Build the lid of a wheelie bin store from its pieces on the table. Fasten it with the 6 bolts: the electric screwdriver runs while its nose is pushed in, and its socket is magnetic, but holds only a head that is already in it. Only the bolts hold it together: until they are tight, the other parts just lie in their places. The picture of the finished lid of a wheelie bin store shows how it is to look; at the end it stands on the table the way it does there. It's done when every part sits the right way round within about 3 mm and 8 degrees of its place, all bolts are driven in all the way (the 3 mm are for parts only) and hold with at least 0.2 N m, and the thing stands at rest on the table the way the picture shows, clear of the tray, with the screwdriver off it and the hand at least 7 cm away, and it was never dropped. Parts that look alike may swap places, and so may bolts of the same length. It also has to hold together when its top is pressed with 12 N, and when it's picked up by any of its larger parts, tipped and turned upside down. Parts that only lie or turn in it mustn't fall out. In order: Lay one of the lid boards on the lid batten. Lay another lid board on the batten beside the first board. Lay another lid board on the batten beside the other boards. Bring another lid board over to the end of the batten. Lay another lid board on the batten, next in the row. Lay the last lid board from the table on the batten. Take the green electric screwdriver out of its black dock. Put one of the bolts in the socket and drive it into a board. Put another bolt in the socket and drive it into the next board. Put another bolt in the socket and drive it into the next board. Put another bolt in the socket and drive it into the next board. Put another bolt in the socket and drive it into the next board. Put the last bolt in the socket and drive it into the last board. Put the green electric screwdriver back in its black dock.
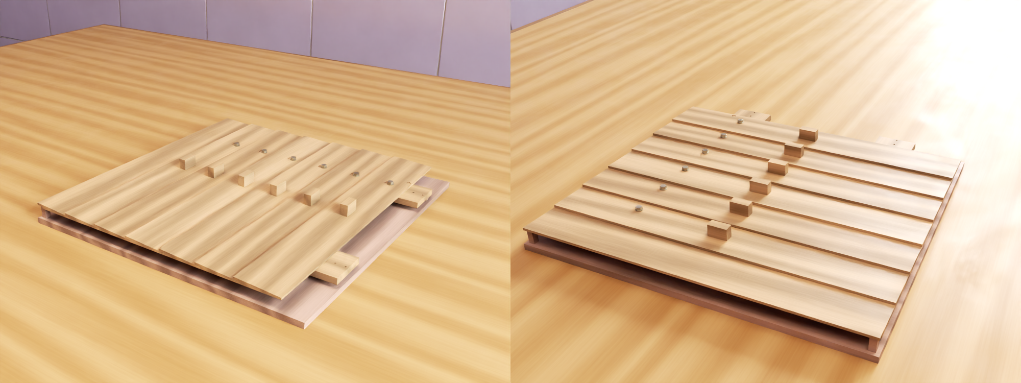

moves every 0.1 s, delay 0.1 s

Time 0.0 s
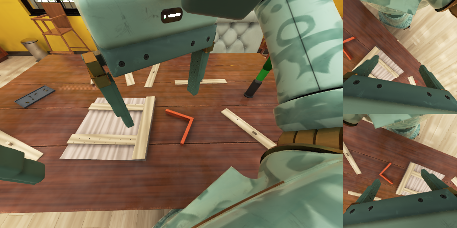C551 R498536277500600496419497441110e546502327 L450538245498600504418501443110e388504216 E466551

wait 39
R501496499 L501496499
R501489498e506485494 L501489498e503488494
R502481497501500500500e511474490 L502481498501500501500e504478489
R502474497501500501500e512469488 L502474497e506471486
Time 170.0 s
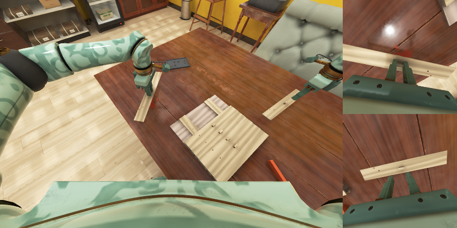C560 R647610339500600503582498557034e627544268 L474610338497600502480501402017e412545300 E500560

hold
hold
hold
hold
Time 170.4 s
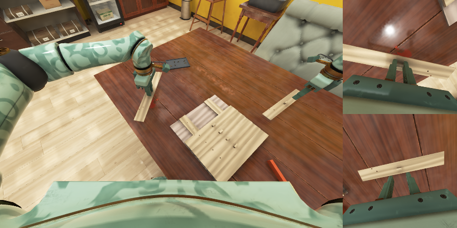C560 R648610340500600504582497557034e627544268 L474610338497600501480501402017e412545300 E500560

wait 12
R500500499
R499505500
R499512500
R498520501
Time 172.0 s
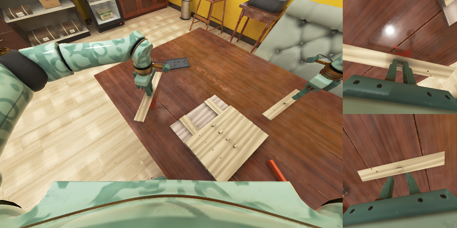C560 R648611340500600504582497557034e627545268 L474610339497600501480501402017e412545300 E500560

R498525501500500499500
R499523501
R499517500
R499511500
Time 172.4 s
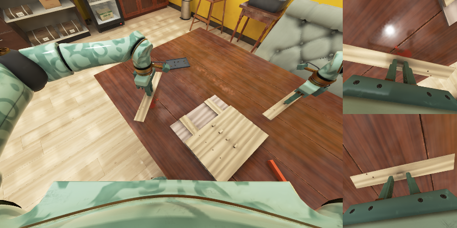C560 R647620340501600504582497557034e625549270 L474610338497600501480501402017e412545300 E500560

R500507501
hold
hold
R500499499
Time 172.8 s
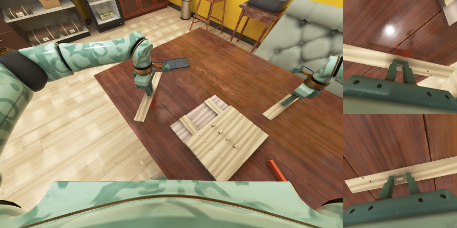C560 R647624341501600504582497557034e624551271 L474610338497600501480501402017e412545300 E500560

R500499499500500500476
hold
hold
hold
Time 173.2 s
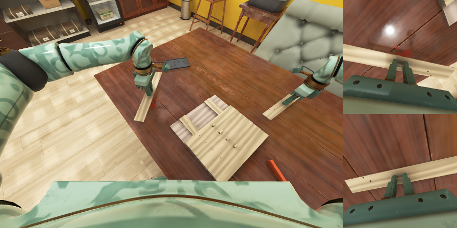C560 R647624340501600504582497557017e624551271 L474610338497600501480501402017e412545300 E500560

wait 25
R500497500
R499494499
R496487498
R492480497
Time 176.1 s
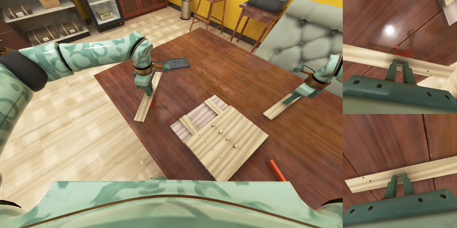C560 R647623340501600504582497557017e624550271 L474610338497600501480501402017e412545300 E500560

R482476496
R473475493
R465480490500499501500
R459486488
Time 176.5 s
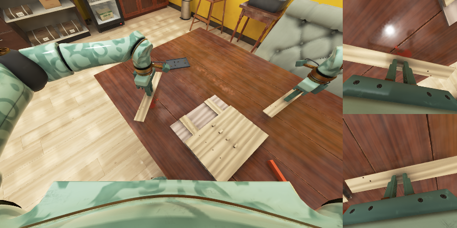C560 R638613338502600504582496557017e629545265 L474610338497600501480501402017e412545300 E500560

R454493487499499501500
R451498487499499501500
R449500488499499501500
R448499488500499501500
